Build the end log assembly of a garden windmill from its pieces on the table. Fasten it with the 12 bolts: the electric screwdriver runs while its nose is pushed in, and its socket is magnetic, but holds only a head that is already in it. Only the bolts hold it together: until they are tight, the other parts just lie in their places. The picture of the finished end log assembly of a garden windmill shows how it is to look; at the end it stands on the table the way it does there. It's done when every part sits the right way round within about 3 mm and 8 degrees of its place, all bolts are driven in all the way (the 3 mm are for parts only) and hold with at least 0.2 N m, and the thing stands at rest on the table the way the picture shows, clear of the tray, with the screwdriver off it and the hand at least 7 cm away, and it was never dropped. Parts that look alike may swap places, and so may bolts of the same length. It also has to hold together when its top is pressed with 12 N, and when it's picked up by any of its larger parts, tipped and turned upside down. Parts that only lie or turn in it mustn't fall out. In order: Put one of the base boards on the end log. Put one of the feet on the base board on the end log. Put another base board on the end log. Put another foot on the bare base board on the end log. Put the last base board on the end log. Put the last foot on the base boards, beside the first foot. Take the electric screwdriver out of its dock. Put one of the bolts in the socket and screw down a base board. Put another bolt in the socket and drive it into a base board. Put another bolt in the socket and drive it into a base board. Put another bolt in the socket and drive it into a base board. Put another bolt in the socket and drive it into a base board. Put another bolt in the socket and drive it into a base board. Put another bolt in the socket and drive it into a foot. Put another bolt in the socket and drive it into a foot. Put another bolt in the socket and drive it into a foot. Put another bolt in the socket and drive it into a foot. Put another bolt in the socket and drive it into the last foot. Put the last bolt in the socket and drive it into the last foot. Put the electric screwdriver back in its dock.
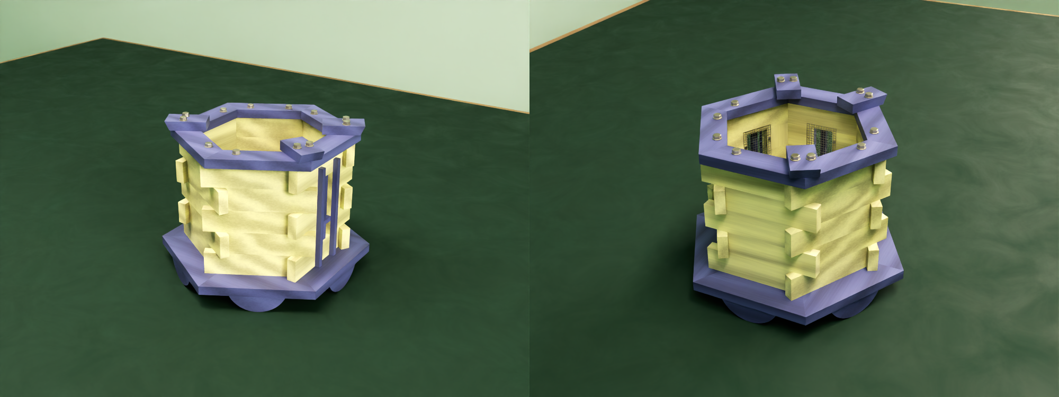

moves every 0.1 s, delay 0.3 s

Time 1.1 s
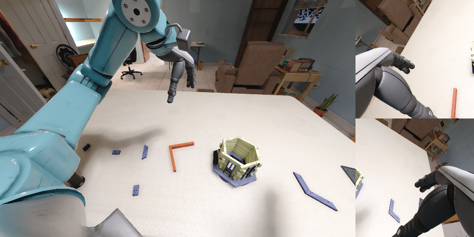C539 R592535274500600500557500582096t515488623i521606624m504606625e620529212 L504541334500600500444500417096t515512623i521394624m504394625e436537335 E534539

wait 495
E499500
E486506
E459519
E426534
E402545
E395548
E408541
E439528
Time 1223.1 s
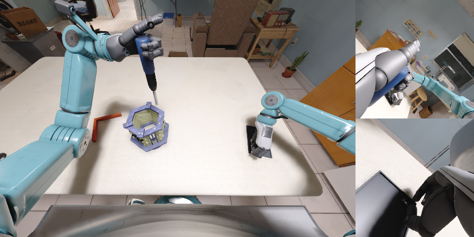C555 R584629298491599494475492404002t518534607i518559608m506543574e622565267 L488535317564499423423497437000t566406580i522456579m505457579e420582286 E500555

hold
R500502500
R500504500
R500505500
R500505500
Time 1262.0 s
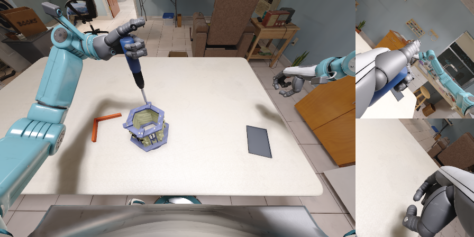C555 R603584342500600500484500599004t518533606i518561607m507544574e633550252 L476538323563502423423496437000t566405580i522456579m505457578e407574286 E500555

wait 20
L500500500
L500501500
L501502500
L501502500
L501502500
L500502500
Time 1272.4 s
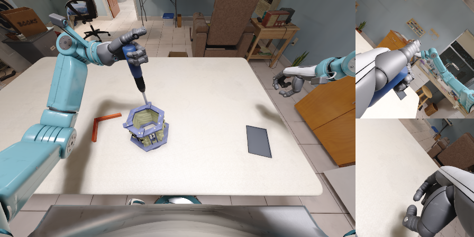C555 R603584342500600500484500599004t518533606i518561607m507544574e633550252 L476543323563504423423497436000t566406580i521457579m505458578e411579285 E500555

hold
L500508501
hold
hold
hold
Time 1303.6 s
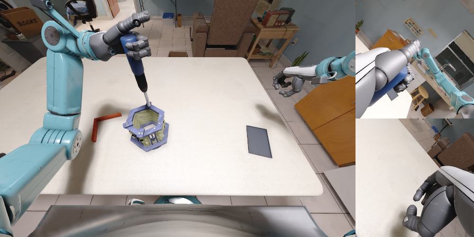C555 R603584342500600500484500599004t518533606i518561607m507544574e633550252 L481531313564502423423496436000t566405580i521457579m505458578e414581285 E500555

L455490501500489500500
L448497501500488500500
L446500501501487500500
L446500501501487501500
L446501501501487501500
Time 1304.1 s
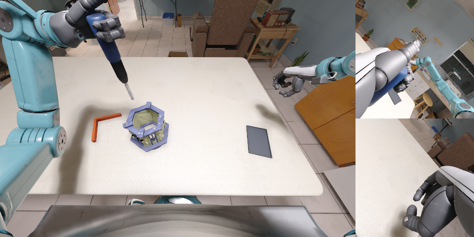C555 R603584342500600500484500599004t518533606i518561607m507544574e633550252 L464524314574501433433496426000t566405580i521457579m505458578e401578279 E500555

L446503500500488500500e480499476
L448506499500488500500
L449509499501487501500
L449512498501487501500
L449513499500488501500
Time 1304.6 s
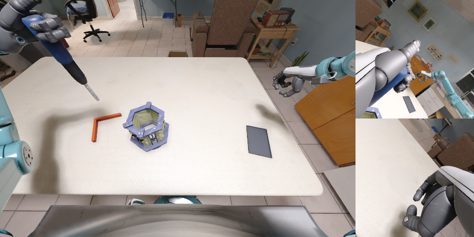C555 R603584342500600500484500599004t518533606i518561607m507544574e633550252 L439524315587501451451496413000t566405580i521457579m505459578e390577268 E500555

L450514500500488501500
L449515501500487501500
L449515500500487501500
L451514499501488501500
L456514498501489501500
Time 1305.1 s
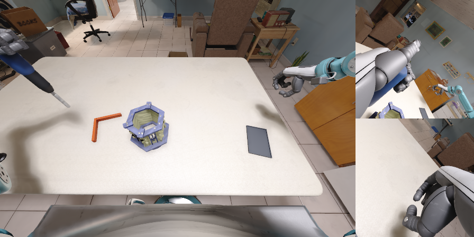C555 R602585339500600500484500599004t518533606i518561607m507544574e632550249 L409532314597501475475496403000t566405580i521457578m505459578e381578253 E500555

L462512498500490501500
L472509499500493501500
L483506500500496501500
L493503501500498501500
L498500500
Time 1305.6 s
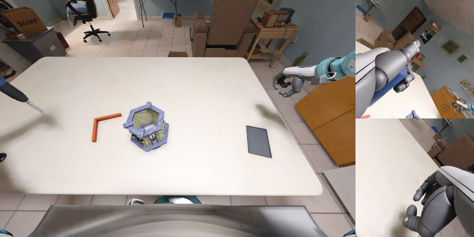C555 R602585339500600500484500599004t518533606i518561607m507544574e632550249 L385539314600501496496496400000t566405580i521457578m505459578e378576247 E500555

hold
hold
hold
B499501500
B496508500
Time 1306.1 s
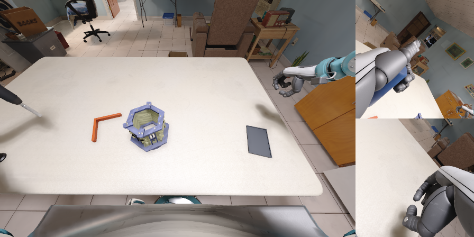C555 R602585339500600500484500599004t518533606i518561607m507544574e632550249 L382540314600502498498496400000t566405580i521457578m505459578e377576247 E500555

B491518500
B486529500
B481539500
B477547499
B474552499
B472555499
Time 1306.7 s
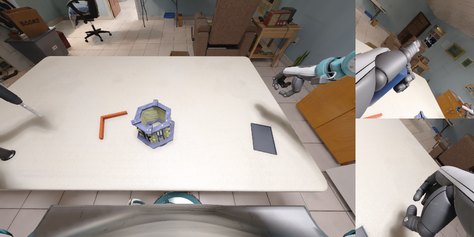C555 R600584339500600500484500599004t518533606i518561607m507544574e632549250 L380539314600502498498496400000t566405580i521457578m505459578e378575247 E500555

B472555499
L500500500 B474554499
B476550500
B478543500
B482534500
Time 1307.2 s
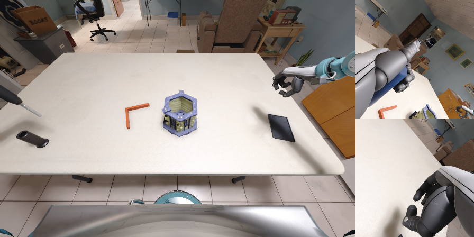C555 R598588337500600500484500599004t518533606i518561607m507544574e628554247 L378543311600502498499496400000t566405580i521457578m505459578e374579244 E500555

B488525500
B493514500
L502499501499500501500
hold
L502498500
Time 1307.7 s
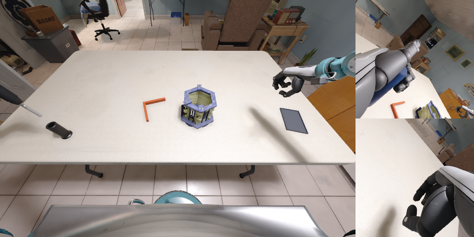C555 R602584339500600500485500599004t518533606i518561607m507544574e631550249 L381540315600501498498496400000t566405580i521457578m505459578e377575248 E500555

hold
hold
hold
hold
hold
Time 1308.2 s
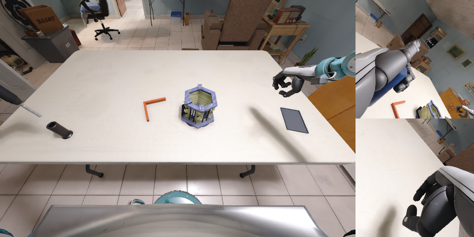C556 R599584340500600500484500599004t518533606i518561607m507544574e629549250 L379539315600502498499495400000t566405580i521457578m505459578e375575247 E500555

hold
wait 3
L500503500
L500509500
L499515500
L499518499
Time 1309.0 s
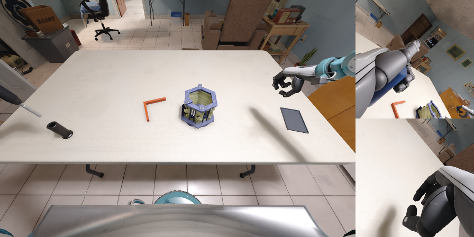C555 R603584340500600500485500599004t518533606i518561607m507544574e632550249 L382540316600502498498495400000t566405580i521457578m505459578e378575248 E500555

L499518499
L499516499
L500510499
hold
hold
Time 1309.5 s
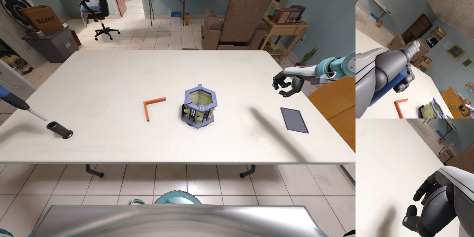C556 R599584340500600500484500599004t518533606i518561607m507544574e629549250 L379547315600502499499495400000t566405580i521457578m505459578e377578246 E500555

L500499500
hold
hold
hold
hold
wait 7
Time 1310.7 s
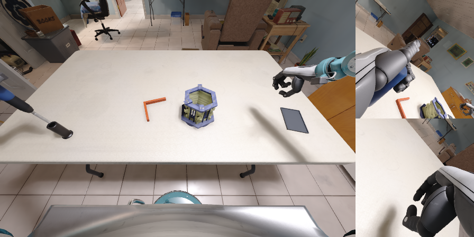C555 R603584340500600500485500599004t518533606i518561607m507544574e632550249 L382550315600502498498495400000t566405580i521457578m505459578e380579247 E500555

hold
L500500500
L499501500
L498503500
L498504500
L497504500
L497504501
L497503501
L498504500
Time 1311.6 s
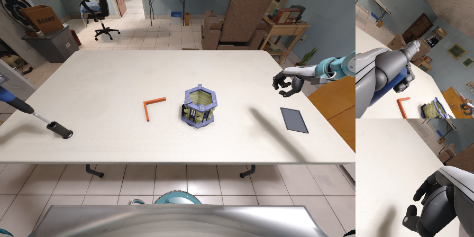C555 R603584340500600500485500599004t518533606i518561607m507544574e632550249 L381552315600502498498495400000t566405580i521457578m505459578e380579247 E500555

L499504499
L499505499
L500505500
L500505500
L500504500
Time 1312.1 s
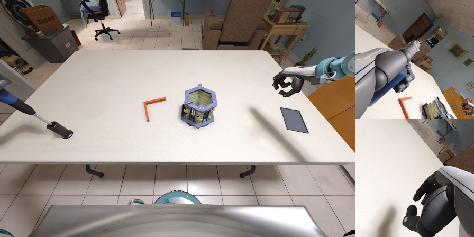C555 R603584340500600500485500599004t518533606i518561607m507544574e632550249 L380554316600502498498495400000t566405580i521457578m505459578e380579247 E500555

L500504500
L500503500
hold
hold
L501499500
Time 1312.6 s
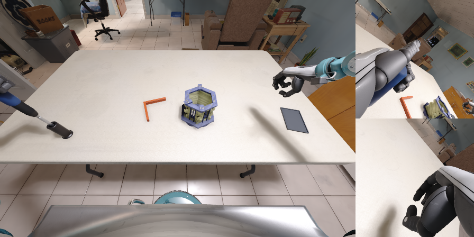C555 R603584340500600500485500599004t518533606i518561607m507544574e632550249 L380557316600502498498495400000t566405580i521457578m505459578e381580247 E500555

hold
hold
L500503500
L500509500
L500516500
L500521500
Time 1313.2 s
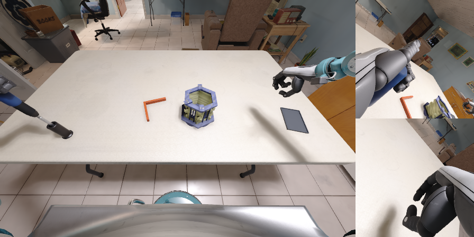C555 R603584340500600500485500599004t518533606i518561607m507544574e632550249 L380558316600502498498495400000t566405580i521457578m505459578e381580247 E500555

L500523499
L500523499
L500519499
L500513500
L500507500
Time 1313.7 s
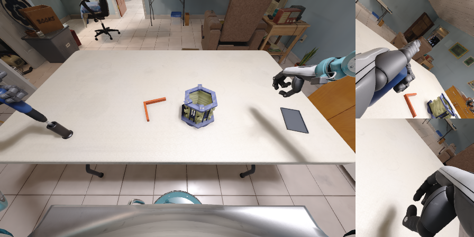C556 R599584340500600500484500599004t518533606i518561607m507544574e629549250 L376568315600501499499495400000t566405580i521457578m505459578e380583245 E500555

hold
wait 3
L500500500
L500501500
L500503500
L500504500
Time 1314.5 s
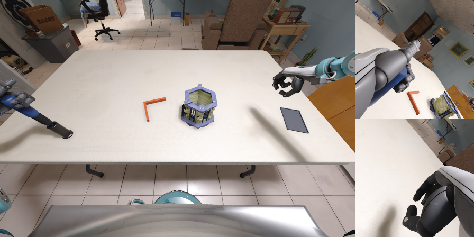C555 R603584340500600500485500599004t518533606i518561607m507544574e632550249 L380573316600502498498495400000t566405580i521457578m505459578e383584246 E500555

L500504500
L500504500
L500504500
L500504500
L500504500
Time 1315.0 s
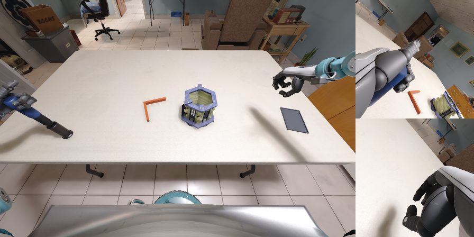C555 R603584340500600500485500599004t518533606i518561607m507544574e632550249 L379575316600502498498495400000t566405580i521457578m505459578e384585246 E500555

L500505500
L500505500
L500499500m500499494
hold
hold
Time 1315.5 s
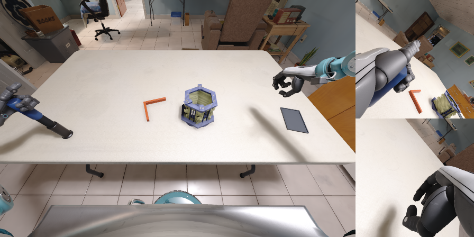C555 R603584340500600500485500599004t518533606i518561607m507544574e632550249 L379577316600502498498495400000t566405580i521457578m505459578e384585246 E500555

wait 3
L500500500500500500500
Li500497502m500497503
Li501484517m500482522
Li501470524m500468530
L500500500500500500500i502469521m500461528
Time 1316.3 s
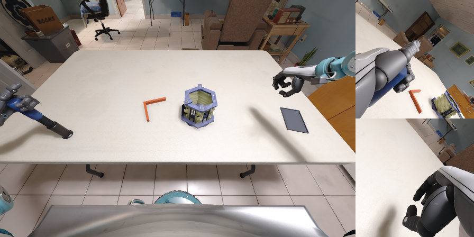C555 R603584340500600500485500599004t518533606i518561607m507544574e632550249 L379576316600501498498495400000t566405580i521457578m505459577e384585246 E500555

Li501479511m500476512
Lt499499500i501487504m500485505
Li500494501m500494501
hold
hold
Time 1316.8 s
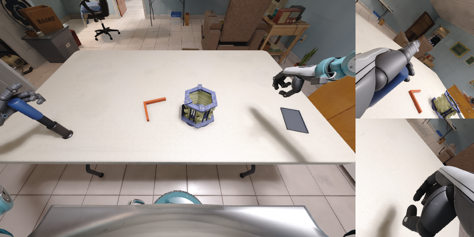C555 R603584340500600500485500599004t518533606i518561607m507544574e632550249 L379576316600502498498495400000t565405580i523424604m505421610e384585246 E500555

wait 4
L500500500t499500499
L500497500
L500493501
L501487501
L501482501t501500500
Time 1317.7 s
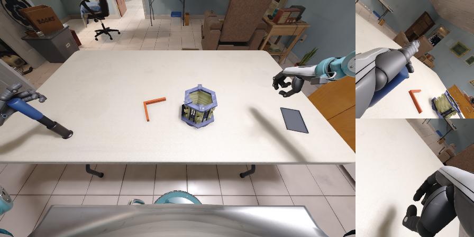C555 R603584340500600500485500599004t518533606i518561607m507544574e632550249 L379576316600502498498495400000t564404579i523420605m505416611e384585246 E500555

L501479500t501500501
L500478499
L500479499
L500481499
L500486499
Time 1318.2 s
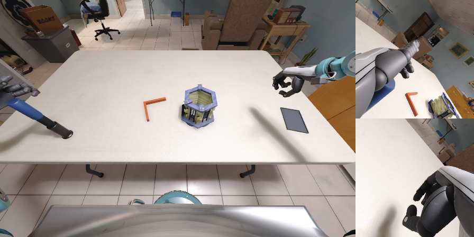C555 R603584340500600500485500599004t518533606i518561607m507544574e632550249 L380567316600502498498495400000t565404580i523420605m505416611e383583246 E500555

L500491500
hold
hold
L500500500
hold
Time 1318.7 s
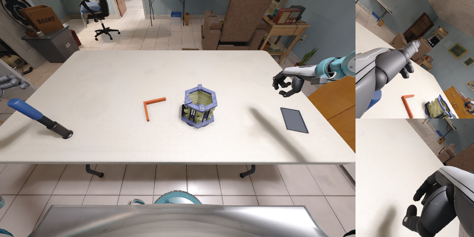C555 R603584340500600500485500599004t518533606i518561607m507544574e632550249 L380560316600501498498495400000t565404580i523420605m505416611e381582247 E500555

hold
hold
hold
hold
hold
